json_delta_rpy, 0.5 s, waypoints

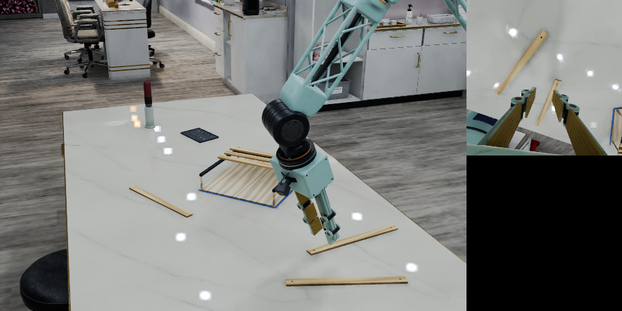R 589 -188 93, -37 -12 -92, 33 -94 -1, 48. Base. Camera 1142 904 786, -26 -89 -38, -96 28 -1

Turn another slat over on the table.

{"arm": {"position": {"x": 6.0, "y": -43.4, "z": -33.1}, "rotation": {"roll": -1.1, "pitch": 1.1, "yaw": -9.4}}, "base": {"forward": 0.0, "left": -0.2, "turn_left": 0.0}}
